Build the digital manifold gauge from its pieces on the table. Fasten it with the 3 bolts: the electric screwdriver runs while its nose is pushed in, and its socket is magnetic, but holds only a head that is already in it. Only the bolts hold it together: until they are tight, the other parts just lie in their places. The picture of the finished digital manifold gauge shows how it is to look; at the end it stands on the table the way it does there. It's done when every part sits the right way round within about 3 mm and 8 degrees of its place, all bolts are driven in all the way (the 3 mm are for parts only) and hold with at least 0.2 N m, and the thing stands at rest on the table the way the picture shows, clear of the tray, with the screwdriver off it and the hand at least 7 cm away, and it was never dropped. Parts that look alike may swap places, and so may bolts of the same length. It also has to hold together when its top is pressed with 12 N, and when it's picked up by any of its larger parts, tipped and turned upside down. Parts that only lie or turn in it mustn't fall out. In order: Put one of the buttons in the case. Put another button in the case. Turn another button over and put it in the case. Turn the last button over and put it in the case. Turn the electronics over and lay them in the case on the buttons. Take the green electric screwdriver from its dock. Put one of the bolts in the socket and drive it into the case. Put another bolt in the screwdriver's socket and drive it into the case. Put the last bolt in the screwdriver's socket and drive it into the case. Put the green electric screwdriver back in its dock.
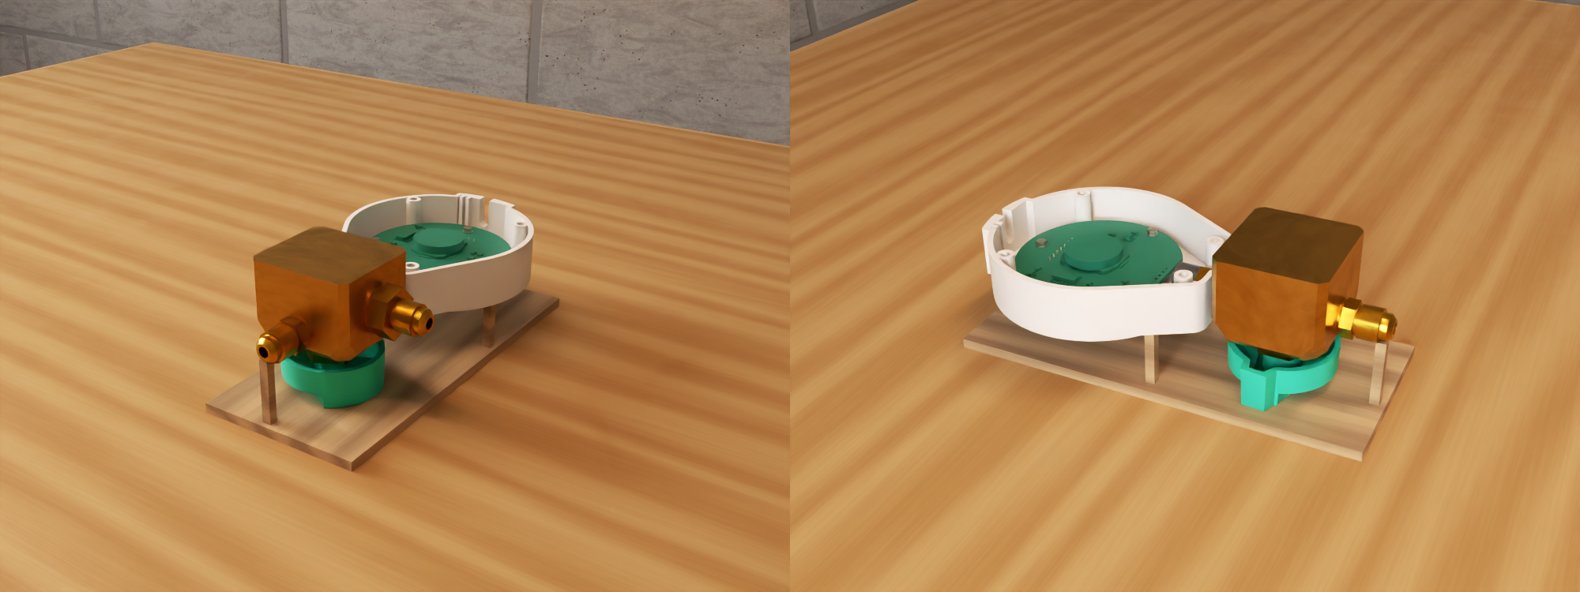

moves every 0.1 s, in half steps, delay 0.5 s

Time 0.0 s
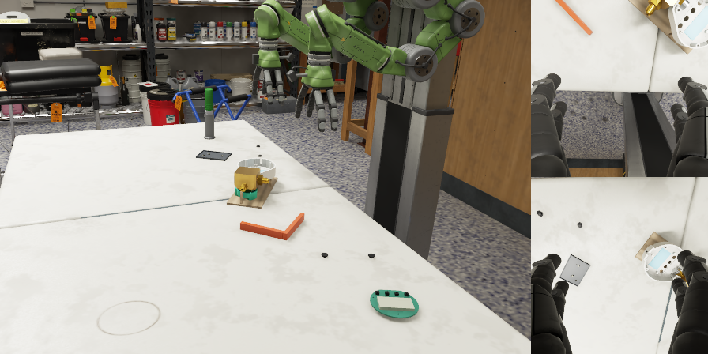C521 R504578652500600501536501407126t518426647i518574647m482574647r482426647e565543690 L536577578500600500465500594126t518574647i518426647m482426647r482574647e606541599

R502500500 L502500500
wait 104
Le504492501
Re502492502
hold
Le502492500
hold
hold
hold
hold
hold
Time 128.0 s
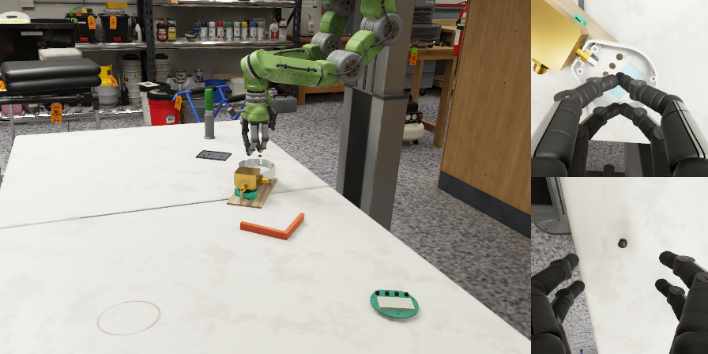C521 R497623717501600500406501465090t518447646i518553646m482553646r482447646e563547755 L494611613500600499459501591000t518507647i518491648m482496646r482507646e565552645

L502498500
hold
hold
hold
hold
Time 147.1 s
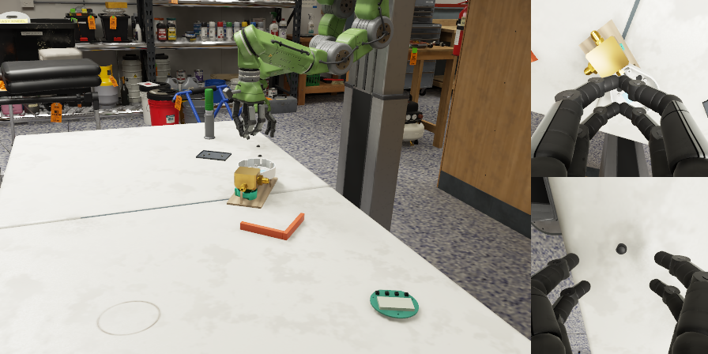C521 R496630717501600500407501464084t518447647i518547646m482545646r482455646e562550754 L489592594500600500434500575000t518504646i518493646m482495647r482506647e554544636

R500512502t500511490i500489500m500493500r500507500
R500510502t500509495i500495500m500495500r500505500
R500504500498500500500t500507498i500495500m500496500r500504500
Rt500505500
Rt500507500
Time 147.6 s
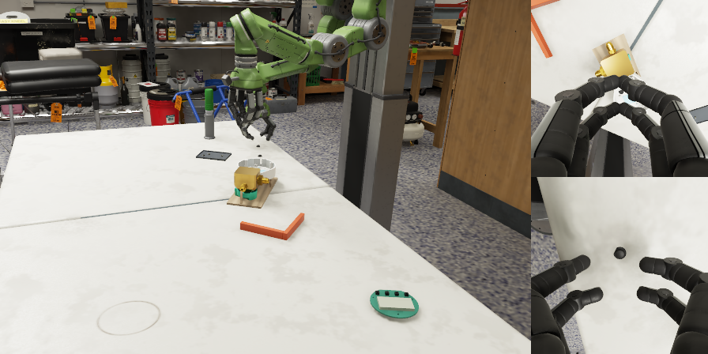C521 R496635717501600500407501463047t518463638i518526631m482525631r482475631e561551753 L488581585500600500423500564000t518504646i518493646m482495647r482506647e549537630

Rt500506500
R502500502t500506500
Rt500501499i500497499m500497499r500503499
Rt500503498i500493497m500492497r500508497
Rt500501500i500501500m500500501r500500501
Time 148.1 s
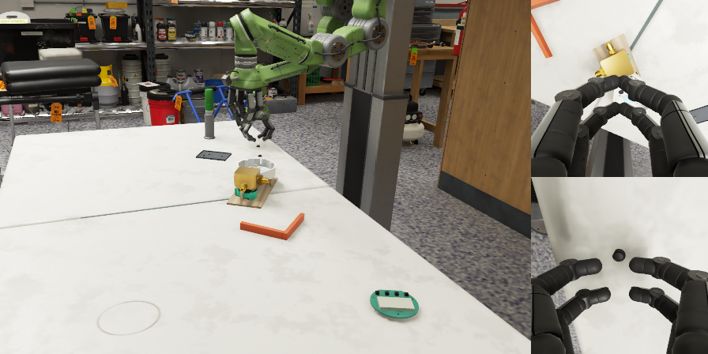C521 R496637717501600500407501463025t518476631i518517631m482518631r482482631e560552753 L487582586500600500423500564000t518504646i518493646m482495647r482506647e549537630

Rm500502501r500498501
hold
hold
hold
hold
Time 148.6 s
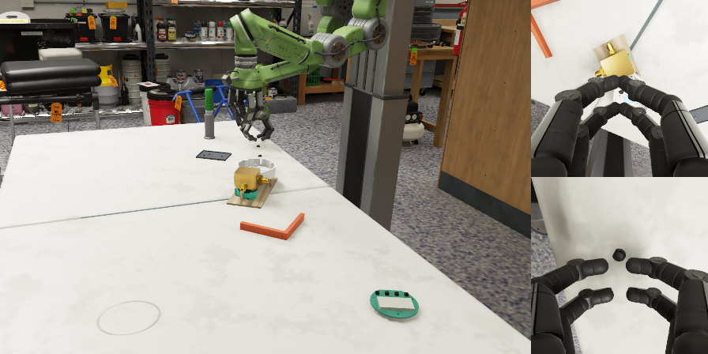C521 R496637717501600500407501463014t518483630i518513629m482513629r482487629e560552753 L488582586500600500423500564000t518504646i518493646m482495647r482506647e549537630

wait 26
R502508500
R502520502
R500526502
R500526502
R502518502
hold
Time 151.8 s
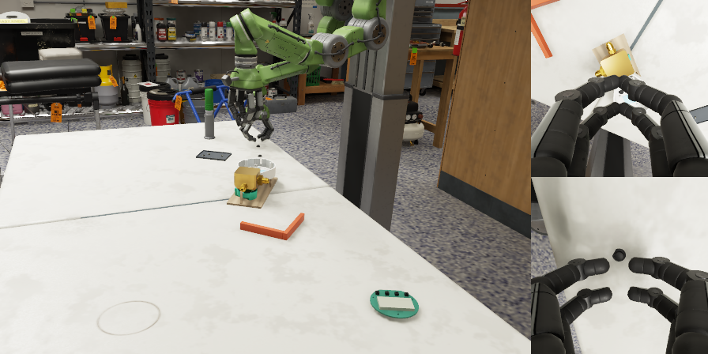C521 R496637717501600500407501463018t518483631i518517631m482517631r482483631e560552753 L488582586500600500423500564000t518504646i518493646m482495647r482506647e549537630

hold
hold
hold
hold
R502496500m500501500r500499500
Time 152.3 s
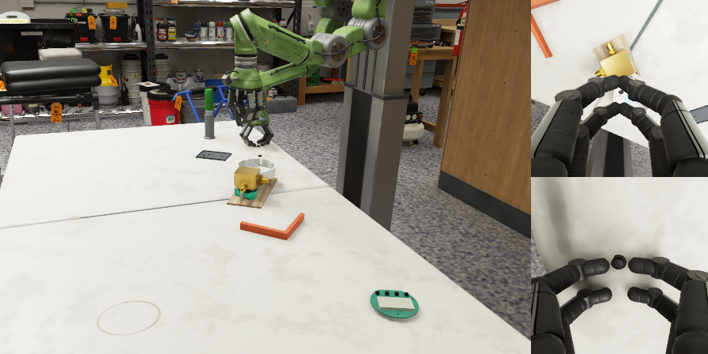C521 R495643717501600500407501463018t518483631i518517630m482516630r482483630e559554752 L487582586500600500423500564000t518504646i518493646m482495647r482506647e549537630

R502490500t500504500i500497500m500497500r500503500
Rt500506500i500495500m500495500r500505500
Ri500495500
Rt500504500i500495500m500495500r500505500
Rt500503500i500495500m500495500r500505500
Rt500503500i500495500m500495500r500505500
Rt500498500i500500499m500495500r500505500
Ri500500499m500495500r500505500
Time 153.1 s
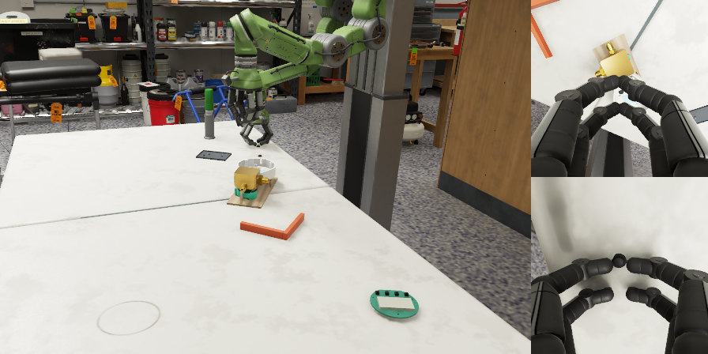C521 R496642717501600500407501463010t518487631i518514631m482514630r482486630e560553753 L487582586500600500423500564000t518504646i518493646m482495647r482506647e549537630

Rt500503498i500495497m500498498r500502498
Rt500506497i500491496m500495496r500506496
Rt500508496i500489495m500492494r500508494
hold
Ri500489494
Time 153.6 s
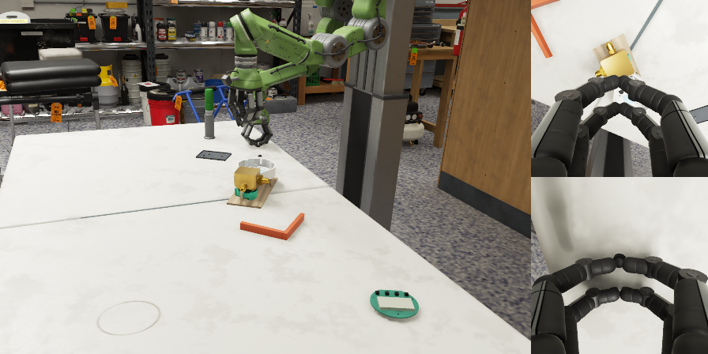C521 R496642717501600500407501463006t518489631i518511631m482507631r482493631e559553753 L488582586500600500423500564000t518504646i518493646m482495647r482506647e549537630

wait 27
R500490498498504498500 L505502485492498499500t500494496i500511494m500512493r500488493
R501478492495510495500 L511506461480498498500t500504499i500500498m500500497r500499497
R504474480489516492500 L515508442470500497500t500512501i500490500m500489500r500510500
R505478470486522489500 L515508430464500495500t500513501i500487501m500487501r500513501
R510482467484524485500 L512510423460500497500m500488501r500511501
R510484467483524485500e492504490 L510512423458500498500
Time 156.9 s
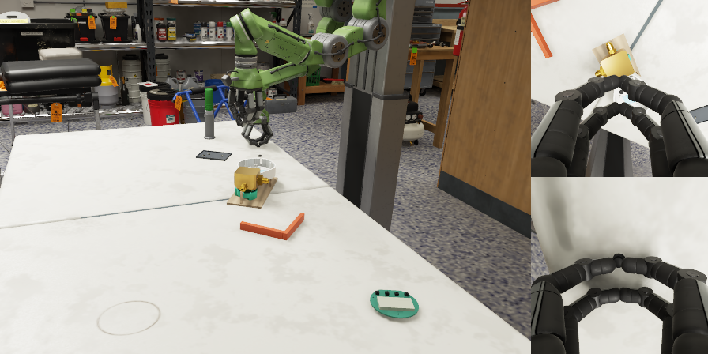C521 R496642717501600499407501463005t518489631i518510631m482506629r482494629e560553753 L488582585500600499423501564000t518504646i518493646m482495647r482506647e549537630

R510484467483522483500 L504510423459502501500i500498500e505524505
R512484468483522483500 L497506426459504501500m500499500
R510482467485520483500 L491502429459506503500
R512486470485518483500 L488504431458506505500
R507486471486516485500 L481496438460508509500
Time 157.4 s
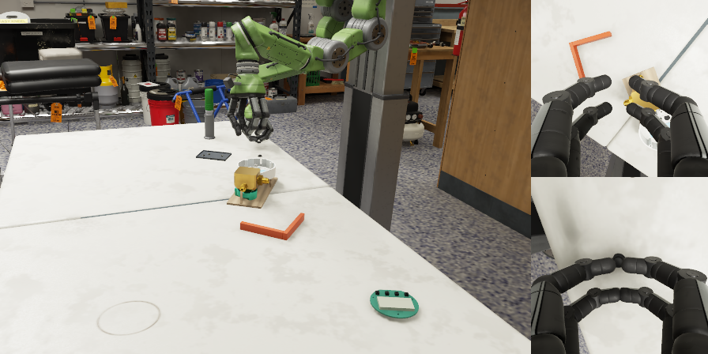C521 R497636711508599489403506477005t518489631i518510631m482506629r482494629e558552751 L490584569503597474423519561019t518518647i518483647m482484647r482517647e549542630

R507488473486516485500 L473488448461512511500
R507488475489514484500 L469484458463514514500
R508488477489512484500 L466482461465516516500
R506488477488512486500 L463482467466518518500
R506488477488512486500 L458480474468518520500
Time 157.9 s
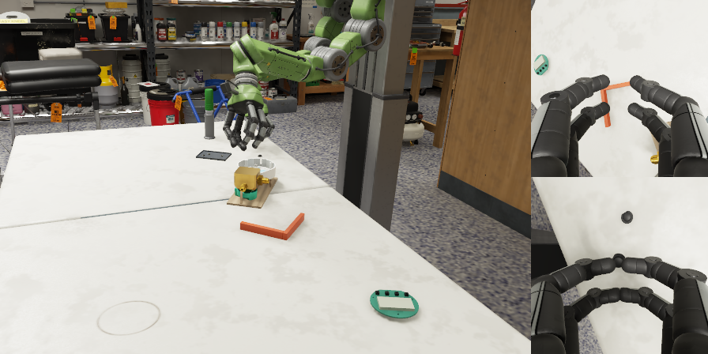C521 R500632701520594471402520496005t518489631i518510631m482506629r482494629e556551749 L488586547499579439425540552022t518519647i518481647m482481647r482519646e550547630

R504488476491512484500 L454480483470520521500
R504488476491512484500 L452480493472524521500
R502488476491512484500 L453480501476526522500
R502488478491512484500 L454482508478526522500
R502488480491510484500 L453482514480526523500
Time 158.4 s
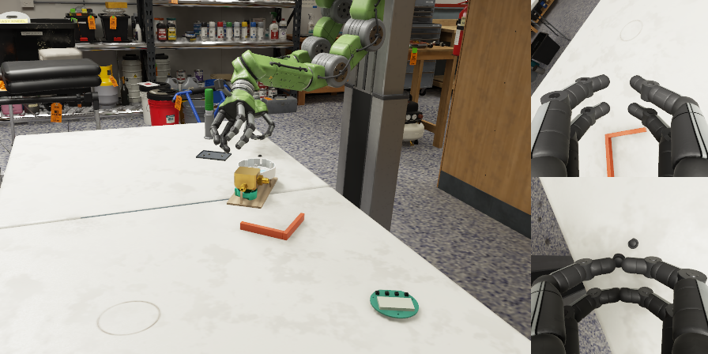C521 R501629694527587460405531505005t518489631i518510631m482506629r482494629e553551748 L479582536483558421425545549022t518519647i518481647m482481647r482519646e552552631

R502488480489510482500 L451484523482530523500
R502488480489512482500 L451484532483532523500
R500486478491512482500 L455486536483532523500
R500486478491510482500 L458486541486532522500
R498486479489510480500 L461488548490532523500
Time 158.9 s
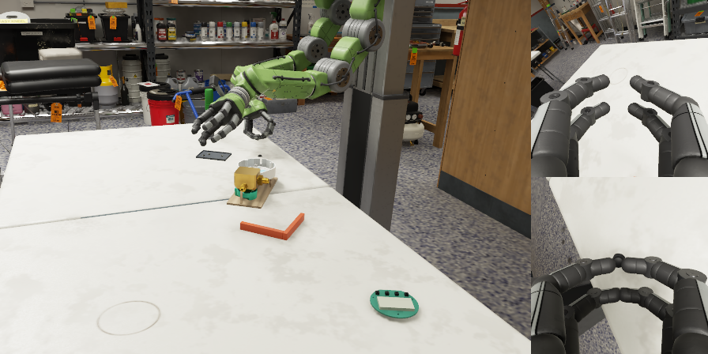C521 R502626687535578448412547512005t518489631i518510631m482506629r482494629e549551746 L464576535455532416428542555022t518519647i518481647m482481647r482519646e554556633

R495486481489512480500 L466490555492534521500
R493484480490512478500 L468494561492536521500
R495484483490512478500 L472494566492536519500e506492503
R493484482490512476500 L475496571495538517500
R493482482491512474500 L480502578499538514500
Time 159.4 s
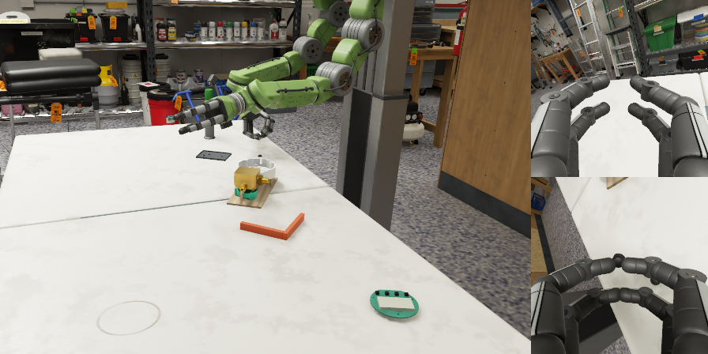C521 R502622681540568439422560515005t518489631i518510631m482506629r482494629e544551744 L453572543432512428435537567022t518519647i518481647m482481647r482519646e556560634

R491480484491512474500 L483506582502540513500
R488478486489512473500 L488510585502540509500
R488478488489512473500 L495514584503540507500
R488478490489512472500 L500518586505540505500
R487478492489512472500 L504520586505542505500
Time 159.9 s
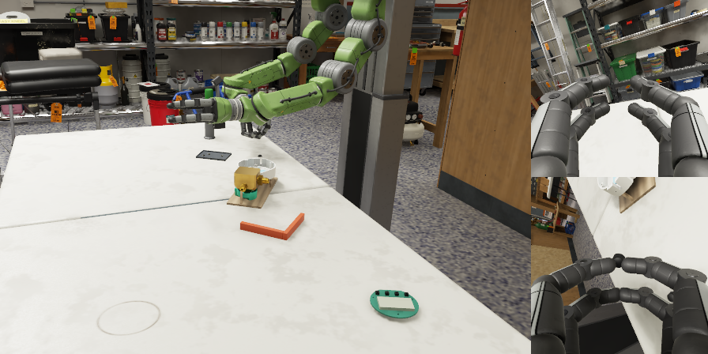C521 R500618674546551427440578517005t518489631i518510631m482506629r482494629e538551742 L444570561411493455455531584022t518519647i518481647m482481647r482519646e558558636

R487478495489514472500 L508520587506542503500
R488478500487514471500 L512522588506542501500
R491474504487514471500 L518524589506540499500
R492472509487514473500e499504504 L524526588507540497500
R498470512488514475500 L529526587507542497500e498496498
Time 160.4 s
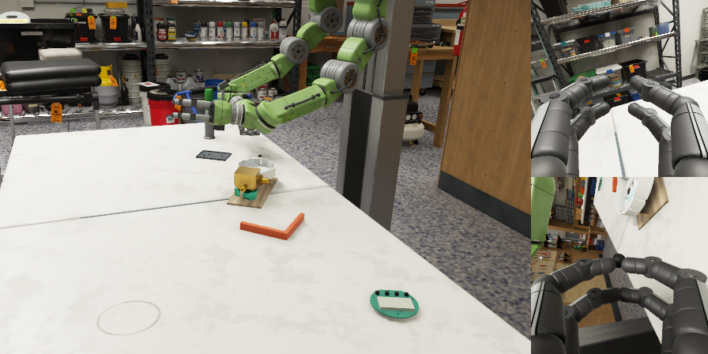C521 R497611670548531418463592513005t518489631i518510631m482506629r482494629e531551740 L442574584402488487485525596022t518519647i518481647m482481647r482519646e561558637

R502470511488514477500 L531524585507542497500
R505476505491512484500e517502505 L535524584507540497500
R508484499494508491500 L542530583507540495500
R507490497497504495500 L548530582505542495500
R504496499 L551530577505542495500
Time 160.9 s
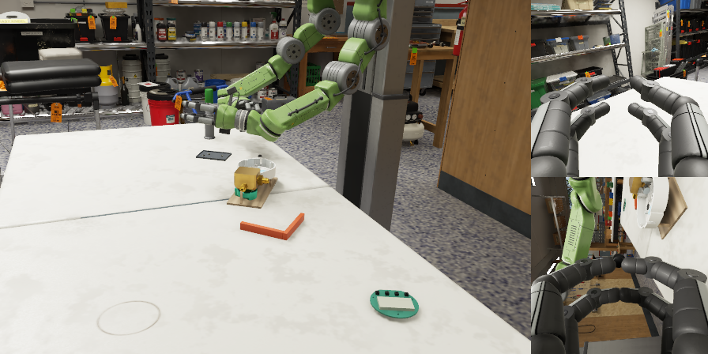C521 R493604671542509410489599505005t518489631i518510631m482506629r482494629e527552740 L446581608403489522519519596022t518519647i518481647m482481647r482519646e563559639

R502498500498500500500 L557530576503540492500
L563528575503540492500
L570528570503542492500
R502500502 L572528562501542492500
L577530555499540492500
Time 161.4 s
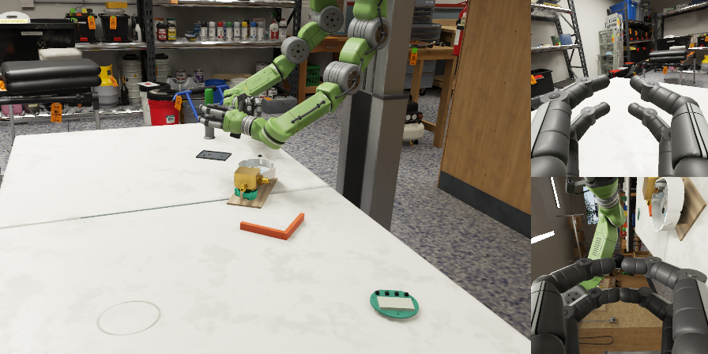C521 R494599671535500406500600500005t518489631i518510631m482506629r482494629e532551742 L458588630416490554553513584022t518519647i518481647m482481647r482519646e563560639

L580530551500540490500
L579530547500540490500
L575530544498538491500
L547520543497526495500
L510508545
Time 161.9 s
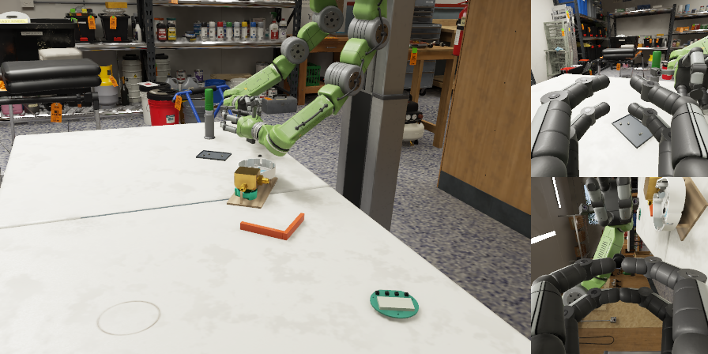C521 R494599671535499406500600499005t518489631i518510631m482506629r482494629e531551742 L474595646437494577577506564022t518519647i518481647m482481647r482519646e565560640

L494502533498504500500
L497500516
hold
hold
hold
